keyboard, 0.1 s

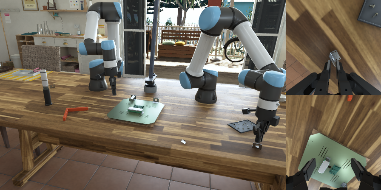R -170 443 1189, 8 99 -5, -18 7 98, 85. L 528 516 812, 0 100 0, 79 0 61, 13. Camera 1338, 0 37 93, 100 -1 0

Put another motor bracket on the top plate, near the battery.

R> a16 r4 w4 q4 j1 L> q4
